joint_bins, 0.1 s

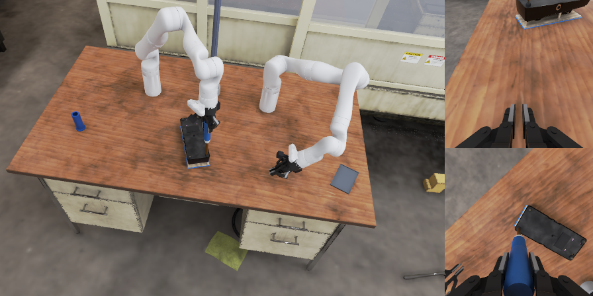R joints 45 41 11 53 -7 87 -77, 509 56 1037, 0 0 -100, -65 -76 0, 30. L joints -54 66 -51 85 9 59 104, 538 383 822, 0 -65 -76, -100 0 0, 10. Camera 1488 197 2151, -62 -4 -79, -14 99 5

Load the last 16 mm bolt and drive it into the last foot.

128 128 128 128 128 128 128 1 128 128 128 128 128 128 128 30
